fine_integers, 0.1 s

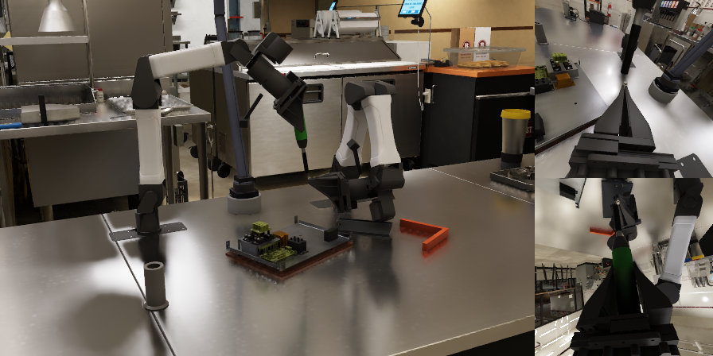R 214 75 1035, 28 69 -67, -93 38 0, 30. L 220 109 889, -30 -95 -11, -95 30 3, 1. Camera 1538 -589 1307, -89 38 -26, 40 92 -2
21380,7502,103522,-13296,19751,5944,3036,21997,10931,88875,10702,-14122,9139,142

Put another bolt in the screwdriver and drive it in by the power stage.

21334,7512,103424,-13301,19750,5946,2031,22017,10925,88873,10702,-14122,9139,0
